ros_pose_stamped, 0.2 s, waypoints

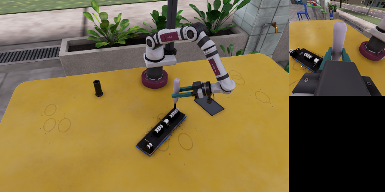R 318 33 163, -39 -85 -36, -91 42 -1, 30. Camera 1053 -237 860, -73 11 -68, 18 98 -2
pose: {position: {x: 0.3182, y: 0.0329, z: 0.1628}, orientation: {x: 0.442, y: -0.695, z: 0.309, w: 0.475}}
gripper: {position: 0.0299}

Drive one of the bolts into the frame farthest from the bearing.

pose: {position: {x: 0.3182, y: 0.0309, z: 0.1619}, orientation: {x: 0.443, y: -0.695, z: 0.308, w: 0.475}}
gripper: {position: 0.0000}
